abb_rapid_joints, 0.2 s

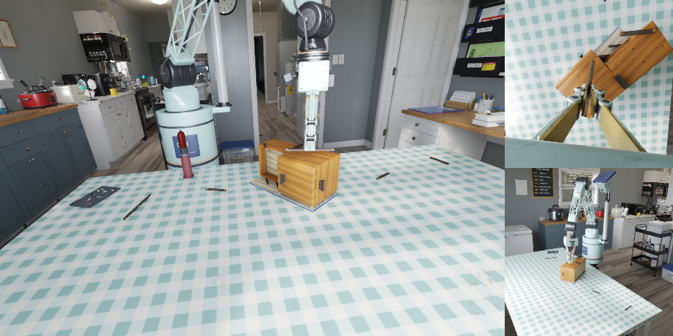R joints -40 40 106 -3 33 -32, 614 479 190, 2 -1 -100, -96 27 -3, 7. Torso joints 155. Base. Camera 1327 231 430, -92 8 -39, 11 99 -6
MoveAbsJ [-40.1,39.8,106.2,-3.0,33.2,-32.1], vmax, fine, tool0;
g_MoveTo 7.4;
Set_torso [155.0];
Set_base [0.0,0.0,0.0];

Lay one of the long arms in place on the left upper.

MoveAbsJ [-39.8,39.9,106.4,-2.1,32.7,-33.0], vmax, fine, tool0;
g_MoveTo 0.2;
